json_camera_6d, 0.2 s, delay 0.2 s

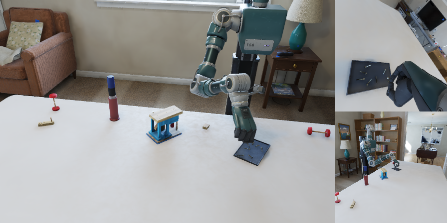R 284 112 1014, -11 82 56, 30 56 -77, 0, tips 18 40 106, 19 53 108, 7 43 71, -10 41 63, -22 40 57. Base. Camera 662, 1 -86 -51
{"arm": {"position": [0.284, 0.112, 1.014], "rotation": [0.947, -0.088, 0.309, 0.303, 0.564, -0.768], "gripper": 0.000, "thumb": [0.018, 0.040, 0.106], "index": [0.019, 0.053, 0.108], "middle": [0.007, 0.043, 0.071], "ring": [-0.010, 0.041, 0.063], "little": [-0.022, 0.040, 0.057]}, "base": [0.000, 0.000, 0.000]}

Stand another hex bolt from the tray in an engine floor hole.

{"arm": {"position": [0.200, 0.068, 1.026], "rotation": [0.793, -0.037, 0.609, 0.546, 0.486, -0.682], "gripper": 0.000, "thumb": [0.018, 0.040, 0.105], "index": [0.020, 0.051, 0.108], "middle": [0.007, 0.043, 0.071], "ring": [-0.010, 0.041, 0.063], "little": [-0.021, 0.040, 0.057]}, "base": [0.000, 0.000, 0.000]}
